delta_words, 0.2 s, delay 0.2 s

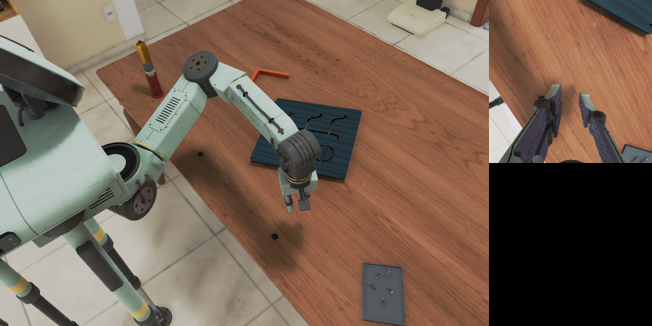R 38 900 626, -2 99 17, 99 0 12, 25. Base. Camera 1014, -8 76 65, 99 11 0

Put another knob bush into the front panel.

R left 55 down 23 near 44 tipaway 5 cw 2 B500500500
